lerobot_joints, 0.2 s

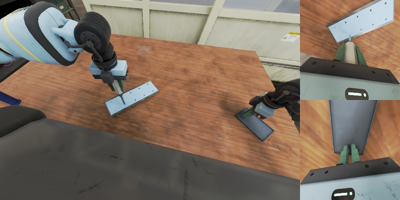R joints 118 64 -106 93 -92 72 149, 509 -421 775, 0 0 -100, -87 49 0, 11. L joints 124 51 -88 124 -85 93 83, 423 206 922, 0 0 -100, 17 -99 0, 30. Torso joints 367. Base. Camera 195 15 1253, 51 12 -85, 22 -97 0
{"right_j1.pos": 117.5, "right_j2.pos": 64.1, "right_j3.pos": -106.5, "right_j4.pos": 93.2, "right_j5.pos": -92.1, "right_j6.pos": 71.6, "right_j7.pos": 148.9, "right_grip.pos": 10, "left_j1.pos": 123.8, "left_j2.pos": 50.7, "left_j3.pos": -88.3, "left_j4.pos": 123.5, "left_j5.pos": -85.2, "left_j6.pos": 92.7, "left_j7.pos": 82.8, "left_grip.pos": 27, "t1.pos": 366.8, "forward.pos": 0.0, "left.pos": 0.0, "turn_left.pos": 0.0}

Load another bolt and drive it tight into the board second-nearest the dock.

{"right_j1.pos": 117.5, "right_j2.pos": 64.0, "right_j3.pos": -106.4, "right_j4.pos": 93.2, "right_j5.pos": -92.1, "right_j6.pos": 71.6, "right_j7.pos": 149.0, "right_grip.pos": 10, "left_j1.pos": 123.9, "left_j2.pos": 50.7, "left_j3.pos": -88.2, "left_j4.pos": 123.6, "left_j5.pos": -85.1, "left_j6.pos": 92.8, "left_j7.pos": 82.9, "left_grip.pos": 13, "t1.pos": 366.8, "forward.pos": 0.1, "left.pos": 0.1, "turn_left.pos": 0.0}
